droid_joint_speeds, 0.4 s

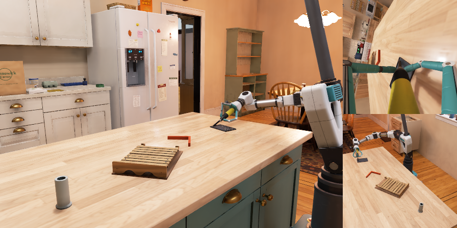R joints 84 55 -78 68 -36 62 -76, 750 -185 37, 22 85 -48, -30 -41 -86, 21, tips 0 -15 166, 15 10 166, -14 10 166. Torso joints 155. Base. Camera -238 1303 446, 68 -70 -20, -72 -69 -1

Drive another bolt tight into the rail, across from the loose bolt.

[0.01, 0.03, 0.01, 0.01, 0.00, 0.02, 0.00, 0.96, 0.000, 0.000, 0.000, 0.000, 0.000, 0.000, 0.000, 0.000, 0.000, 0.000, 0.000, 0.000, 0.000]
